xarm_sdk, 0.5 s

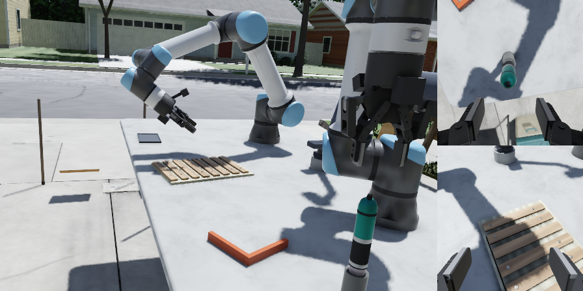R 506 -107 142, -79 21 -57, 26 97 0, 85. L 429 736 299, -2 1 -100, -98 18 2, 60. Camera 846 1185 443, -31 -91 -26, -95 31 7
right.set_servo_cartesian([505.9, -107.3, 141.6, -179.8, -55.0, 164.9])
right.set_gripper_position(850)
left.set_servo_cartesian([429.3, 736.2, 298.7, 178.8, 0.5, -100.3])
left.set_gripper_position(596)

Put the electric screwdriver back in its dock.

finish()
